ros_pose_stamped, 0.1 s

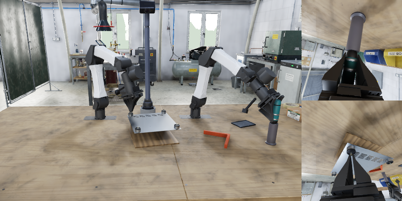R 253 -100 113, 23 27 -93, -75 66 0, 6. L 446 576 122, 68 38 -62, -49 87 0, 33. Camera 1451 -45 502, -96 4 -27, 4 100 0
right_pose: {position: {x: 0.2532, y: -0.1000, z: 0.1134}, orientation: {x: -0.405, y: 0.896, z: 0.075, w: 0.165}}
right_gripper: {position: 0.0058}
left_pose: {position: {x: 0.4457, y: 0.5761, z: 0.1218}, orientation: {x: -0.228, y: 0.872, z: 0.107, w: 0.421}}
left_gripper: {position: 0.0329}

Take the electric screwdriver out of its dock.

right_pose: {position: {x: 0.2530, y: -0.1002, z: 0.1109}, orientation: {x: -0.405, y: 0.896, z: 0.075, w: 0.164}}
right_gripper: {position: 0.0000}
left_pose: {position: {x: 0.4455, y: 0.5762, z: 0.1216}, orientation: {x: -0.228, y: 0.872, z: 0.107, w: 0.421}}
left_gripper: {position: 0.0229}
